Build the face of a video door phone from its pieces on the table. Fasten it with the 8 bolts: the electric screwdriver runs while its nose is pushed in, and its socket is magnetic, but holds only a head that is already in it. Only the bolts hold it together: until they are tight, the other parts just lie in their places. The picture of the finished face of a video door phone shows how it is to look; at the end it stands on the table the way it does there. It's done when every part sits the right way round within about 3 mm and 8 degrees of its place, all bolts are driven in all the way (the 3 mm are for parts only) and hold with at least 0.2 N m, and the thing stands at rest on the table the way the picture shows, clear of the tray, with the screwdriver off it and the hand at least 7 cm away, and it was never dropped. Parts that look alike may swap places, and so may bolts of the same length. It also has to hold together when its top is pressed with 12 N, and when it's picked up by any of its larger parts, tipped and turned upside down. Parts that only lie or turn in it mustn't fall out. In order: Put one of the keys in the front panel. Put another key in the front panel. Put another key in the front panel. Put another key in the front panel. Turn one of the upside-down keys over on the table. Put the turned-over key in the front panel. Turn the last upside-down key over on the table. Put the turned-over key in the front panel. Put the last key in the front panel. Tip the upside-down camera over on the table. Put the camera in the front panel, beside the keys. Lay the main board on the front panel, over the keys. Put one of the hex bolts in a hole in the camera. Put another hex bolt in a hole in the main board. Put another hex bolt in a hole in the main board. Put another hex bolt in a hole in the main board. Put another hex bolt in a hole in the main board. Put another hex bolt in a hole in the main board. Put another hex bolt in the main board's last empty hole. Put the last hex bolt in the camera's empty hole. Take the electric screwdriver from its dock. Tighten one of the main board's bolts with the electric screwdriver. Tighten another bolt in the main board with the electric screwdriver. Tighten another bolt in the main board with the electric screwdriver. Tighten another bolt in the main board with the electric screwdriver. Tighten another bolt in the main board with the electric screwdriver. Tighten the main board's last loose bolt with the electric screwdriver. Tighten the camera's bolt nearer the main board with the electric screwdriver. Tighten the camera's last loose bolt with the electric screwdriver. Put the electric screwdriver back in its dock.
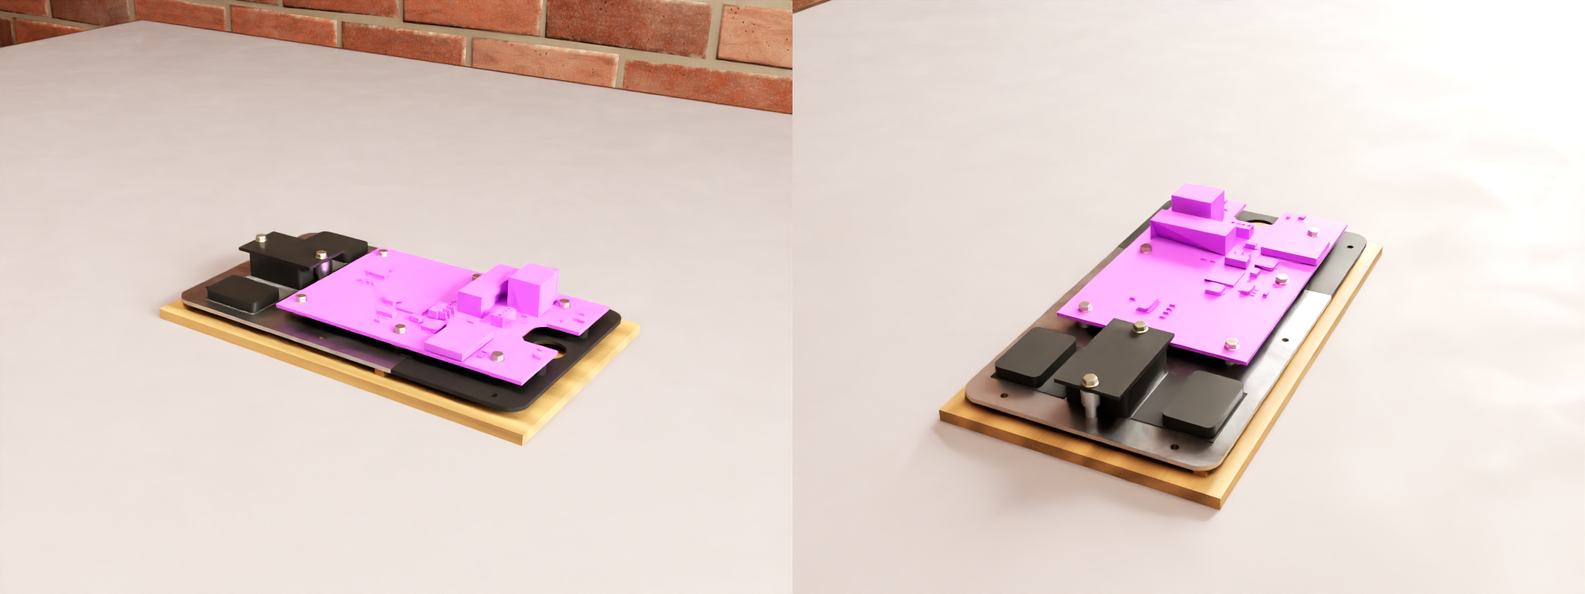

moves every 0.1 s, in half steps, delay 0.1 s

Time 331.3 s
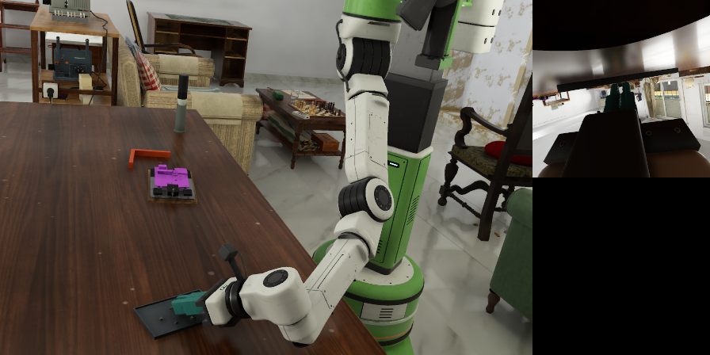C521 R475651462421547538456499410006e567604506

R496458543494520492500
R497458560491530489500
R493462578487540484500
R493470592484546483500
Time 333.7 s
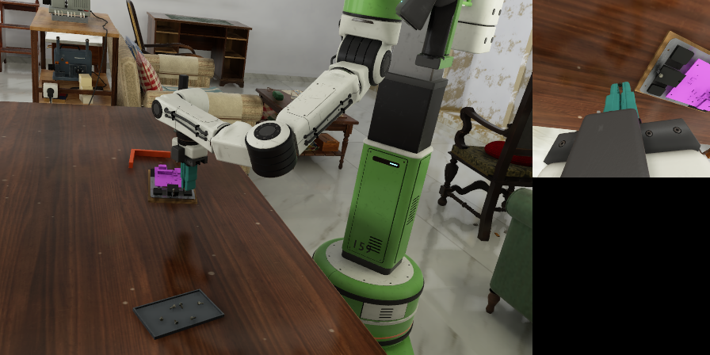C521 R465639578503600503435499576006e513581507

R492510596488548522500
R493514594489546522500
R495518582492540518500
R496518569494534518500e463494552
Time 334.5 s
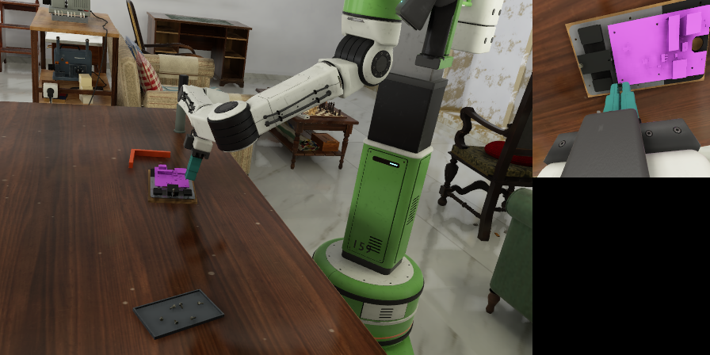C521 R463645607478598496481500598006e492578529

hold
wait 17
R500500500
R500504500
R500508500
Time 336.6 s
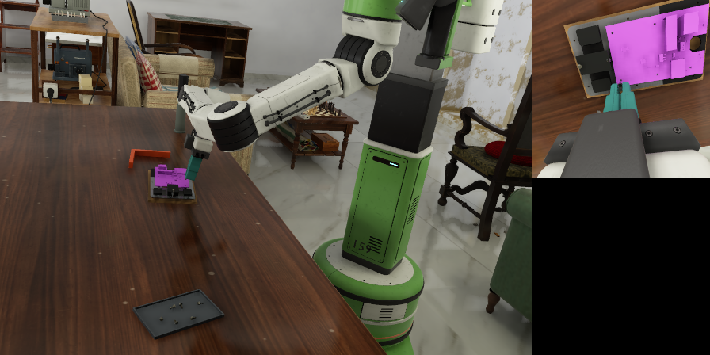C521 R462645608478597496481500598006e492578530

R500514500
R502518499
R503516501
R501510502
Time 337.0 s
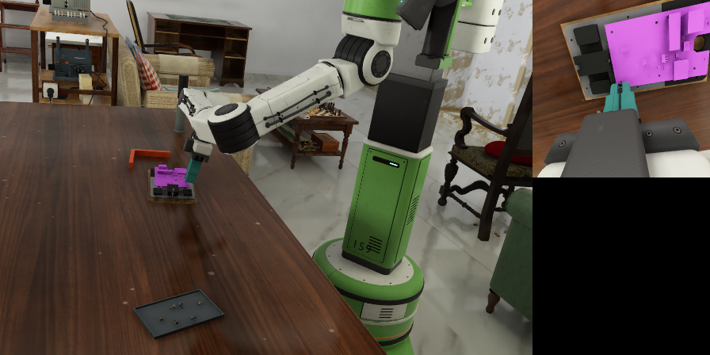C521 R462648608478597496481500598006e492579530

R500506500
R500506500
R500506500
R500504500
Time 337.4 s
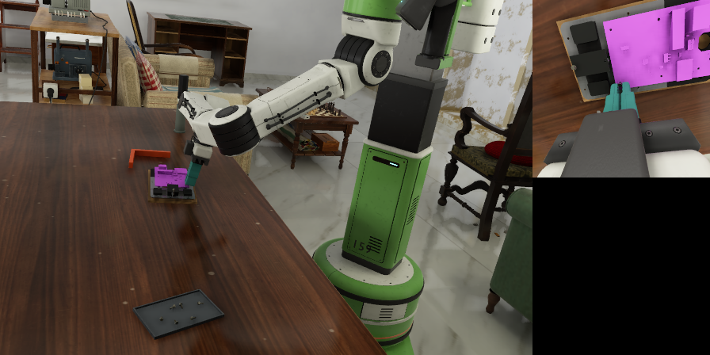C521 R463650608478597496481500598006e493580530

R500502500
R500502500
hold
hold
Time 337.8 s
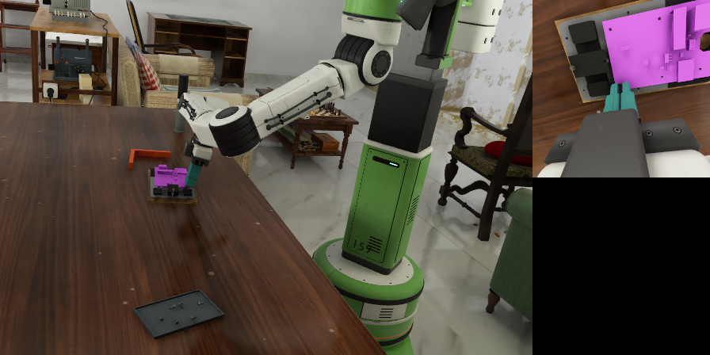C521 R463650608478597496481500598006e493581530

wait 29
R500500500500500500515
R500500500500500500504
hold
hold
hold
hold
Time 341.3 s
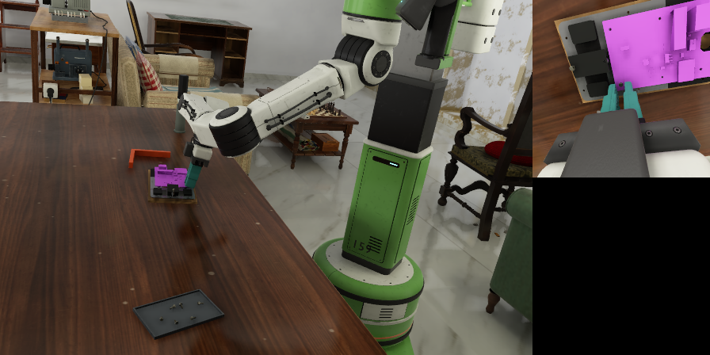C521 R463651608478597496481500598010e493581530

R500498500
R500496500
R501492502
R503486501
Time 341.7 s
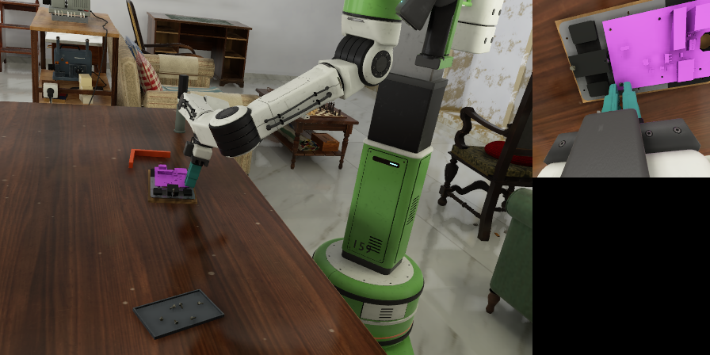C521 R463650608478597496481500598010e493581530

R503482501
R502478499e491484499
R504478500
R504482500
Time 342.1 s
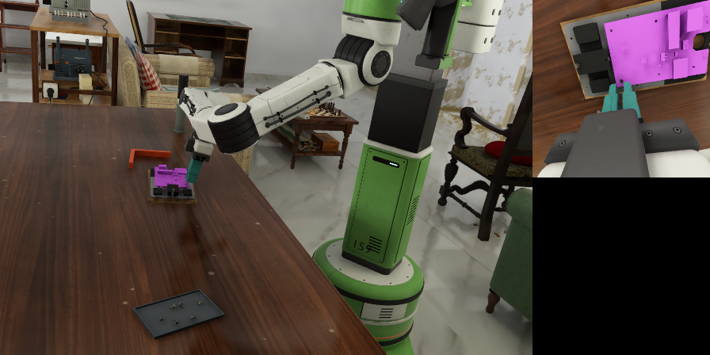C521 R463646608478597496481500598010e492579530

R503486501
hold
hold
hold
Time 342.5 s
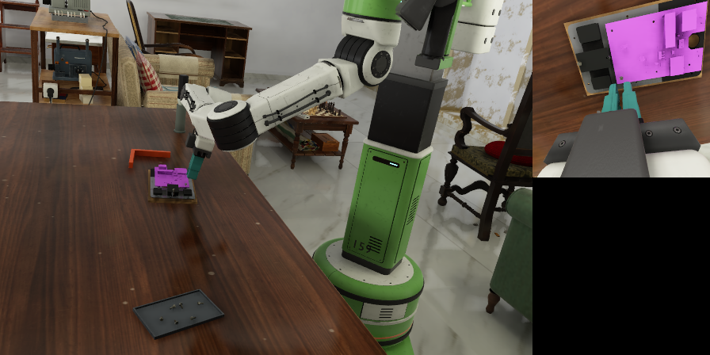C521 R464644608478597496481500598010e491578530

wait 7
Re510520502
Re528548504
Re538566508
Re541568511
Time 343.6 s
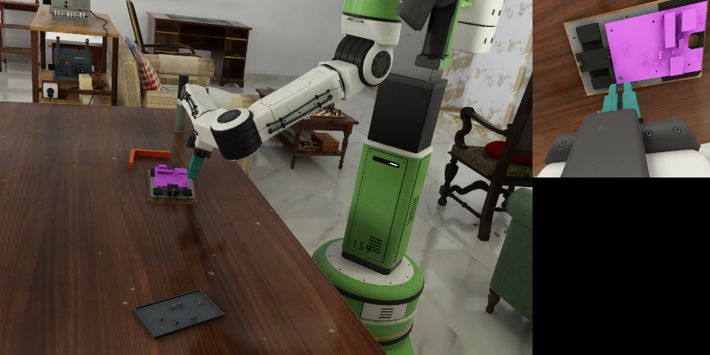C521 R464644608478597496481500598010e494582530

Re544566517
Re543564521
Re543560526
Re544558527
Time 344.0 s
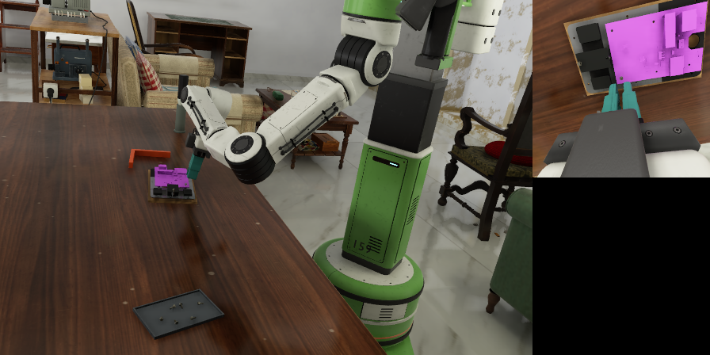C521 R464644608478598496481500598010e503596533

Re543554532
Re542550534
Re541546535
Re528528525
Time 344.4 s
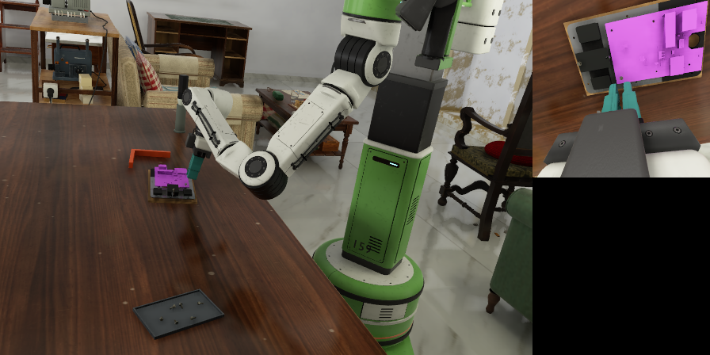C521 R464644608478598496481500598010e512608539

hold
hold
hold
hold
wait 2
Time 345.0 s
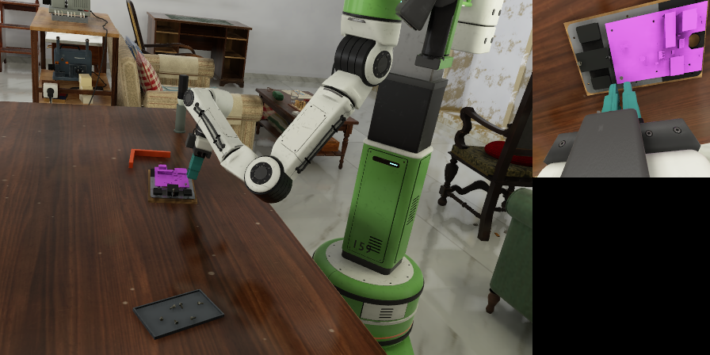C521 R464644608478597496481500598010e516612542

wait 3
R497498497500502500522
R487496490499506498500
R476492478499510498500
R459488465500516496500
R445484451502524495500
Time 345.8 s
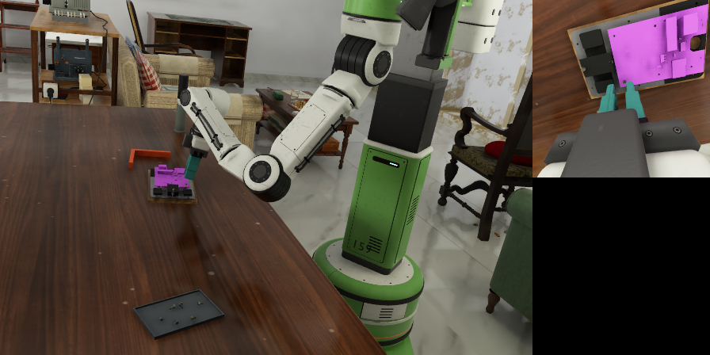C521 R461643606479598496485501599022e515610540

R432482439501530493500
R425484429500534494500
R426488425499536492500
R429492421499538492500
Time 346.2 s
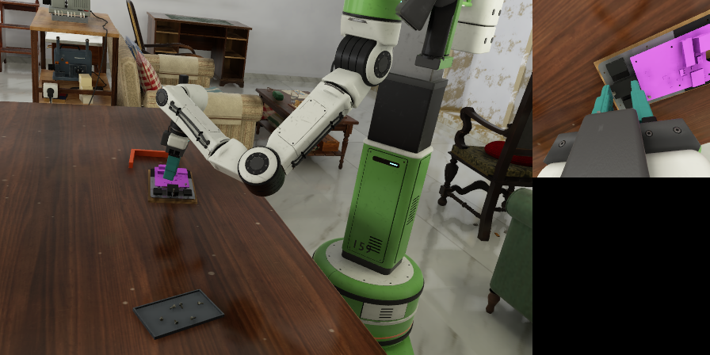C521 R447640593483599501506500600032e510603533

R430496419499540492500e472448464
R433496415498542490500
R437496411496544491500
R444498411494546492500
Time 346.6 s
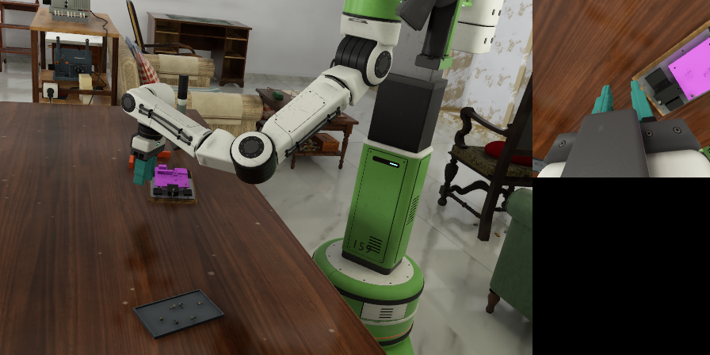C521 R432639576491600503535500594032e504592526

R450500406492548490500
R458500403491550489500
R466498397488552488500
R475500393485556489500
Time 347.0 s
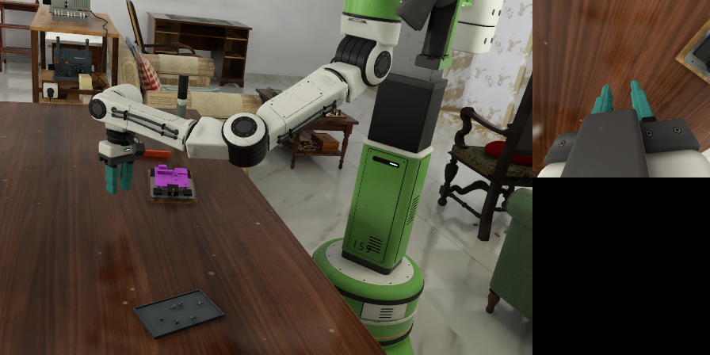C521 R422639555500600500565500576032e498581523

R485500391482558488500
R498500390478558489500e495460478
R509498390475556491500
R522498391474556494500
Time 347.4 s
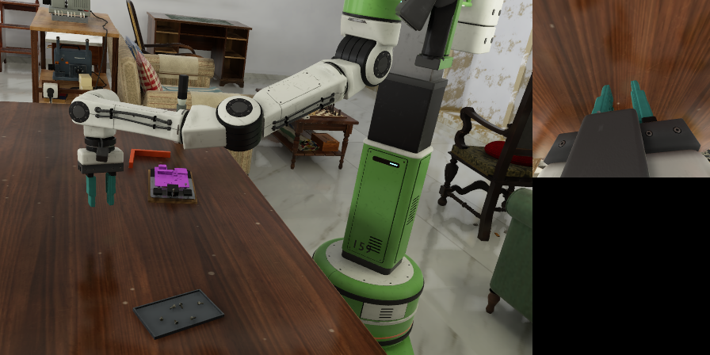C521 R419639532506599487590500543032e495572520

R533500397472556494500
R542498398468554496500
R551498403467552499500
R559498406468550502500e583486423
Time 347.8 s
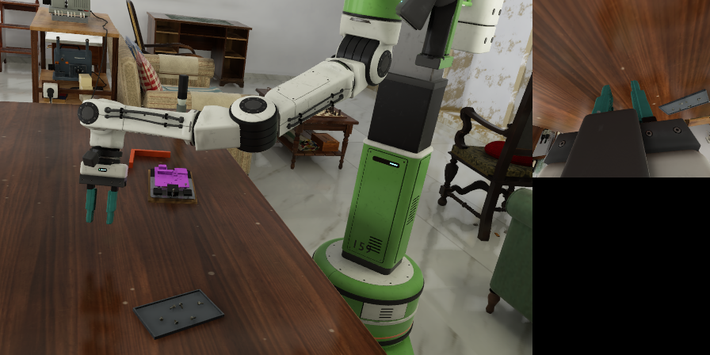C521 R425639510501593464600500503032e504570508

R565500412468546507500
R570500419469544509500
R573500425470542510500
R573502426470538512500
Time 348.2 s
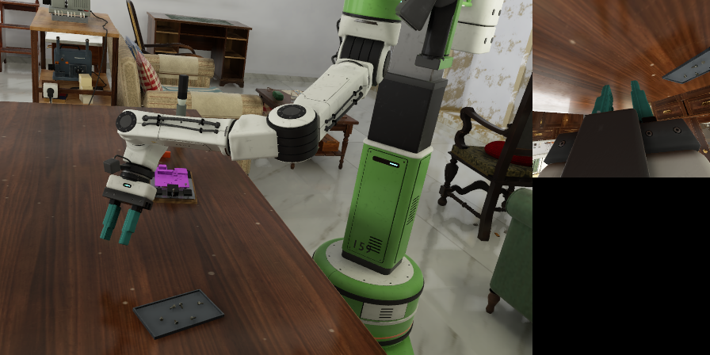C521 R438638491481582446595501468032e524567492

R575506430471536514500e615478454
R579512435472534516500
R580518437473534518500
R576522443477532518500
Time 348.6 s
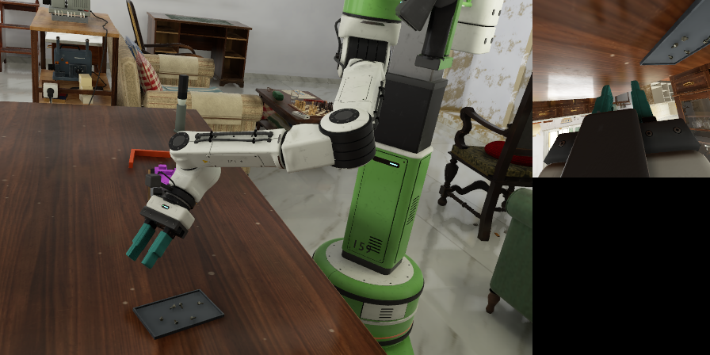C521 R455640476458566438582500443032e549563483

R567524453481526517500
R555522464485520515500
R536514477489514511500
R523508486492510508500
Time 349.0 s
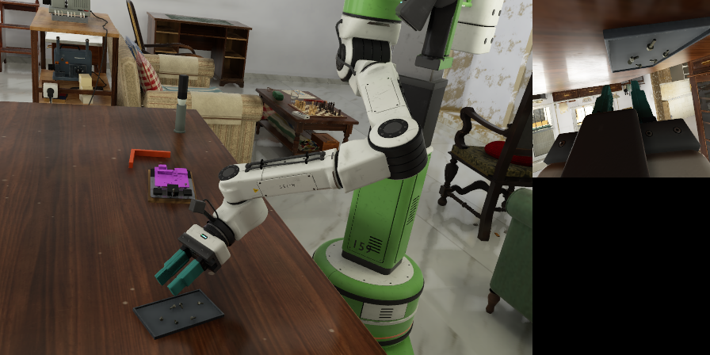C521 R469645466438551440570499428032e572565482

R510504494
hold
hold
hold
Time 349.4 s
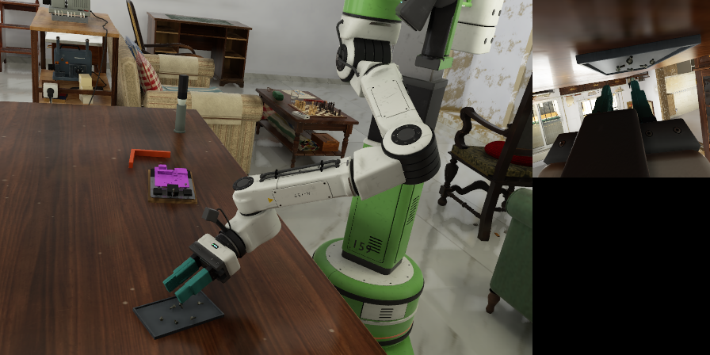C521 R472646464434546441566499425032e577567483

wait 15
R500500500500500500480
hold
R500504500500498500500
R500508500
R501512502500498500500
R501512502
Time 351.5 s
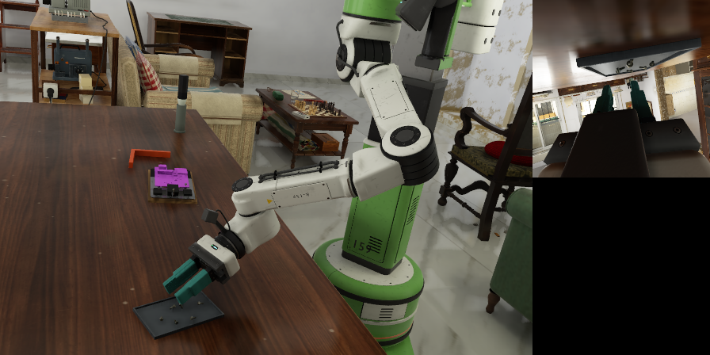C521 R472647464435547440567499426026e577568484

R501512502500498500500
R500510500
R500506500
R500504500
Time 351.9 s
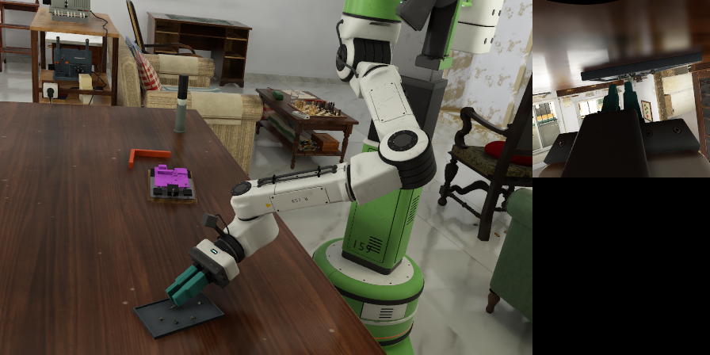C521 R472649464435547439568499427012e576570484

R500504500
R500504500
R501504502
R501504502
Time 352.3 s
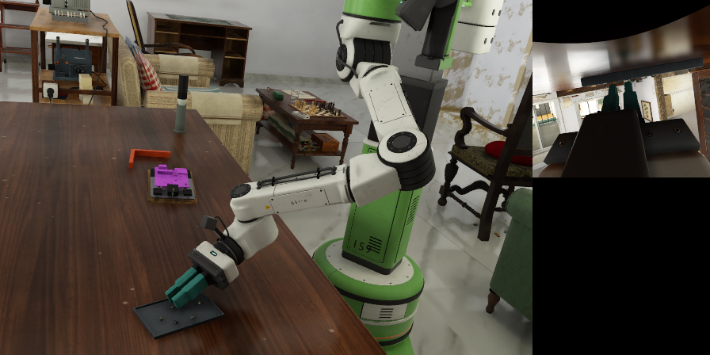C521 R472650464435547439568499427012e576571485

hold
R500504500
R500504500
hold
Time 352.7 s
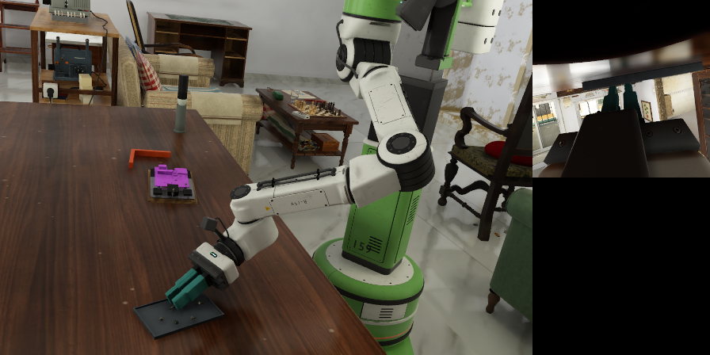C521 R472651464435547439568499427012e576571485

R500502500
hold
hold
hold
hold
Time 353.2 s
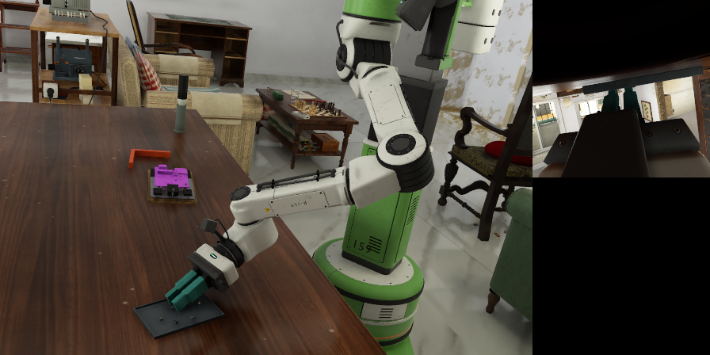C521 R472652464435546439568499427012e576572485

hold
R501500502502500499488
hold
R500500500
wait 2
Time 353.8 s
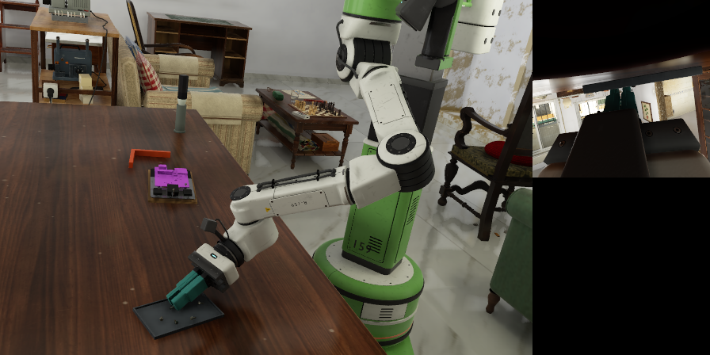C521 R472652464436547440568499427006e576571485

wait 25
R500494500
R498488501
R491478504499500498500
R480470508501502497500
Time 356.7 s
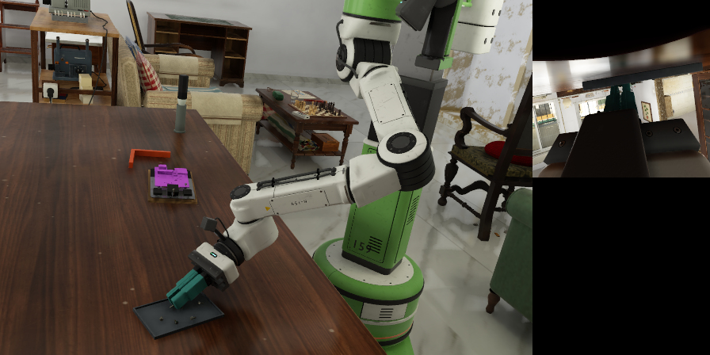C521 R472651464436547440568499427006e576571485

R462462518504502494500
R446460527508504492500
R427464537509506490500
R415470541510506487500
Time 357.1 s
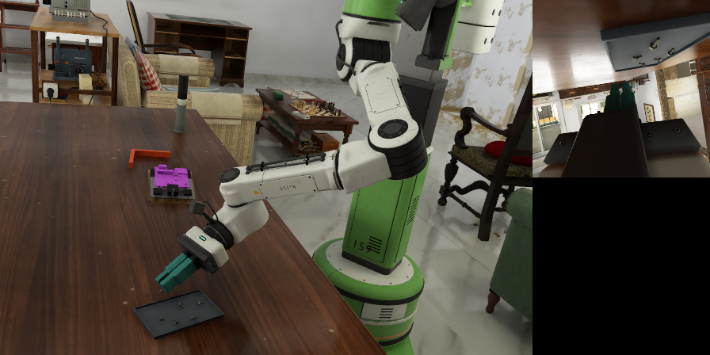C521 R464644467436551442567499426006e568564482

R410478548512508486500
R411484552512508486500
R410490555511508485500
R412494558513508484500
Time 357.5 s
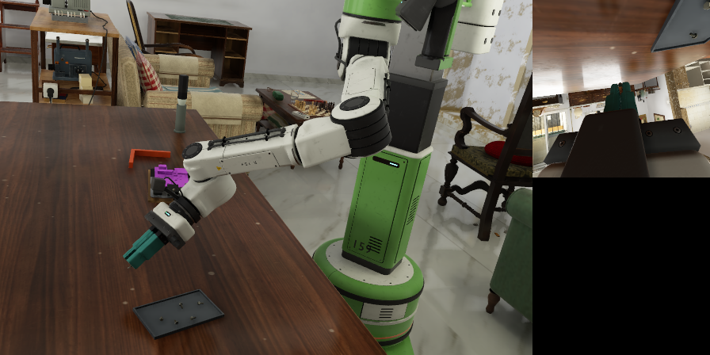C521 R446639477439561450563499422006e548556481

R414496564515510483500
R419498570514510481500
R423498575512510482500
R428498577513510479500
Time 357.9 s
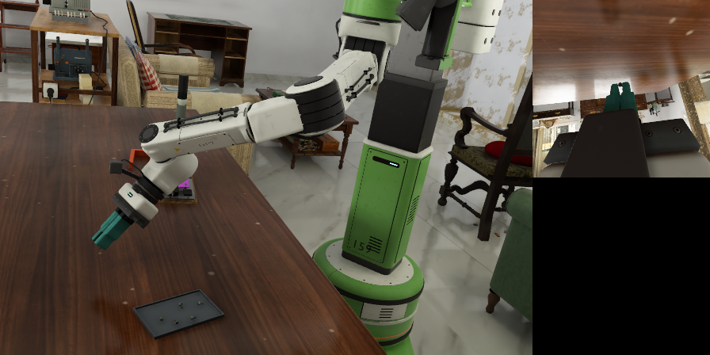C521 R427638490445573460557499418006e526550487

R434498581513512479500
R441498587515512479500
R450500594514512477500
R459500599513512475500
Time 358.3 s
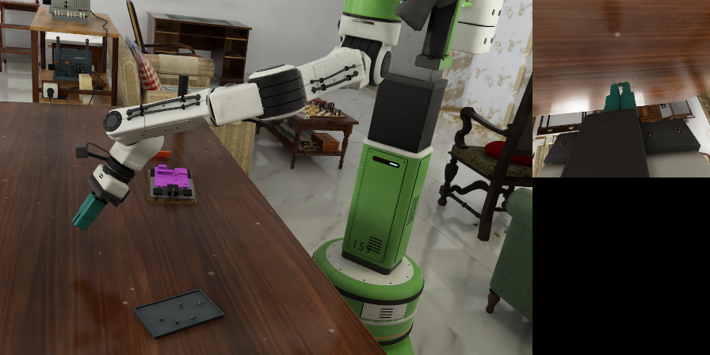C521 R413638508454584472550499414006e509549497

R471500603512512476500
R481498605512512476500e446508559
R494498606512512476500
R504498609512510476500
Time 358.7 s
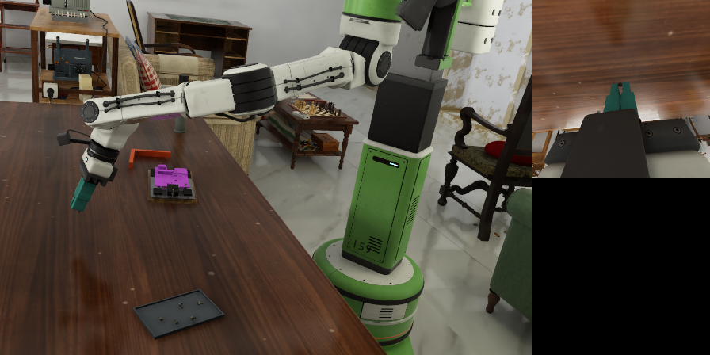C521 R406638529468593484542499409006e496552510

R516502608512510476500
R523500607510512476500e465504551
R532502604508510477500
R538500601508510477500
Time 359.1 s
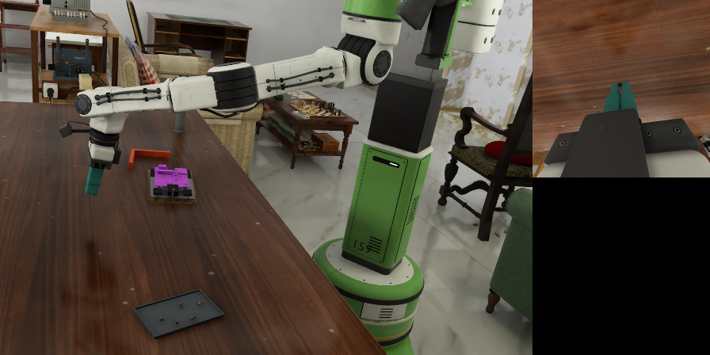C521 R408638550483598493536500407006e488554521

R545502598508510477500
R549502599506510478500e478506541
R554504594506508478500
R559506590505508481500
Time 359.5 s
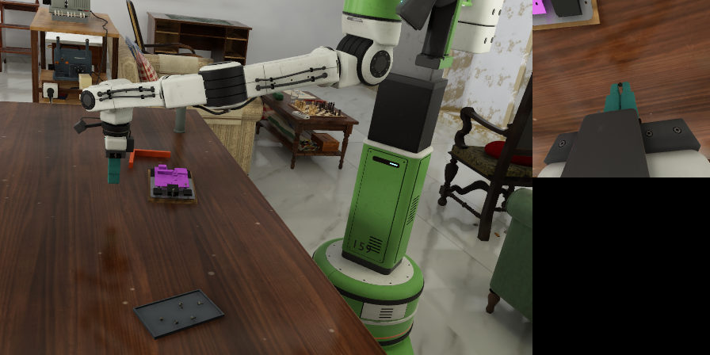C521 R417639574500600500528500404006e483556530

R562510587505508481500e489514537
R562516582506508482500
R556518572505506485500
R549518560504504488500
